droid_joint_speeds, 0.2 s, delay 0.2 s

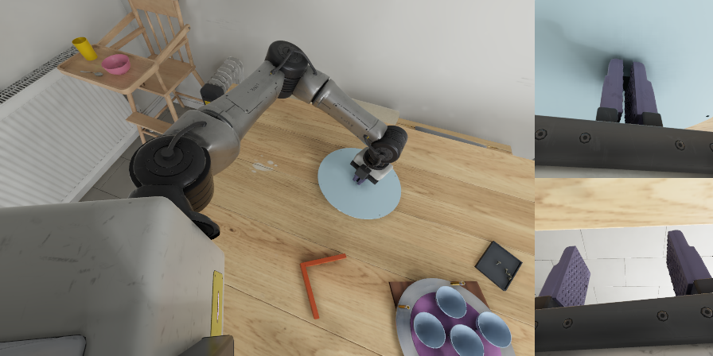R joints 69 67 -78 117 84 -76 -23, 454 -305 108, 7 20 -98, 95 -32 0, 76. L joints 81 62 -100 100 -98 73 -106, 498 376 43, -1 1 -100, 56 -83 -1, 7. Torso joints 497. Base. Camera 165 66 629, 4 49 -87, 100 -8 0

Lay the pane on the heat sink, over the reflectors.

[0.00, 0.00, 0.00, 0.00, 0.00, 0.00, 0.00, 0.19, 0.06, -0.33, 0.08, 0.03, 0.03, 0.14, 0.09, 1.00, 0.000, 0.000, 0.000, 0.00]
